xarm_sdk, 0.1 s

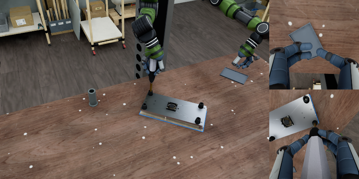R 385 -424 954, 0 0 -100, -94 -34 0, 19, tips 0 -17 145, 12 17 145, -12 19 145. L 546 97 854, 0 0 -100, -26 -97 0, 9, tips 0 14 130, 12 -12 131, -12 -12 131. Base. Camera 1071 -1044 1683, -59 44 -68, 59 81 2
right.set_servo_cartesian([384.9, -424.1, 953.5, -179.8, 0.1, -70.1])
right.set_gripper_position(125)
right.move_thumb(0.0, -17.3, 144.6)
right.move_index(11.5, 17.1, 145.3)
right.move_middle(-11.5, 19.4, 145.4)
left.set_servo_cartesian([546.4, 96.6, 854.0, -179.9, -0.2, -14.8])
left.set_gripper_position(59)
left.move_thumb(0.0, 13.5, 129.6)
left.move_index(11.5, -12.4, 130.6)
left.move_middle(-11.5, -12.2, 130.6)
base.move(0.0, 0.0, 0.0)

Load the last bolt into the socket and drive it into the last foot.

right.set_servo_cartesian([385.1, -423.8, 949.4, -179.7, 0.0, -70.1])
right.set_gripper_position(25)
right.move_thumb(0.0, 10.4, 129.9)
right.move_index(11.5, -6.9, 133.5)
right.move_middle(-11.5, -3.5, 135.6)
left.set_servo_cartesian([546.6, 96.4, 854.0, -179.8, -0.2, -14.9])
left.move_thumb(0.0, 13.6, 129.5)
left.move_index(11.5, -12.5, 130.6)
left.move_middle(-11.5, -12.2, 130.1)
base.move(0.0, 0.2, 0.0)
